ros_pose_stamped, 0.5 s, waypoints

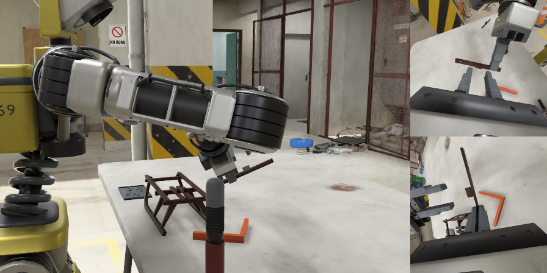R 418 11 178, 50 49 -71, 0 -82 -57, 4. L 460 53 226, 0 -82 -57, -87 28 -41, 29. Base. Camera 24 -956 447, 32 93 -16, 95 -32 0
right_pose: {position: {x: 0.4185, y: 0.0110, z: 0.1777}, orientation: {x: -0.922, y: 0.076, z: -0.247, w: 0.289}}
right_gripper: {position: 0.0036}
left_pose: {position: {x: 0.4600, y: 0.0531, z: 0.2256}, orientation: {x: 0.444, y: -0.767, z: 0.401, w: 0.231}}
left_gripper: {position: 0.0287}
base: {forward: 0.0000, left: 0.0000, turn_left: 0.000}

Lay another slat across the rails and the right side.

right_pose: {position: {x: 0.4184, y: 0.0107, z: 0.1775}, orientation: {x: -0.922, y: 0.076, z: -0.246, w: 0.288}}
right_gripper: {position: 0.0000}
left_pose: {position: {x: 0.4603, y: 0.0171, z: 0.1968}, orientation: {x: 0.442, y: -0.768, z: 0.403, w: 0.228}}
